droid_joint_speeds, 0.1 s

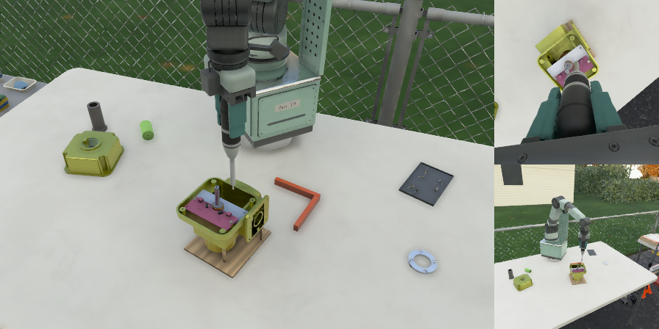R joints -43 27 20 90 -10 65 60, 270 393 360, 0 0 -100, -9 100 0, 36. Camera 514 995 810, -32 -69 -65, -91 42 0

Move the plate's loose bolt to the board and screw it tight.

[-0.04, -0.02, -0.17, -0.13, 0.11, 0.14, 0.56, 1.00]
